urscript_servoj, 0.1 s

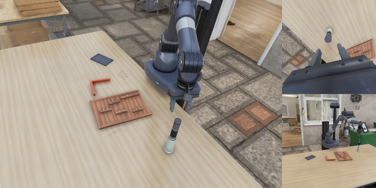R joints -55 40 58 2 82 -14, 362 450 1050, -3 2 -100, 93 -36 -4, 56. Torso joints 500. Base. Camera 844 817 1641, -44 -59 -68, -84 54 8
servoj([-0.9629, 0.7011, 1.0157, 0.0357, 1.4249, -0.2420])
rq_move(125)
set_torso([0.500])
set_base([0.000, 0.000, 0.0000])

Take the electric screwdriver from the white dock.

servoj([-0.9861, 0.7249, 0.9955, 0.0011, 1.4157, -0.2387])
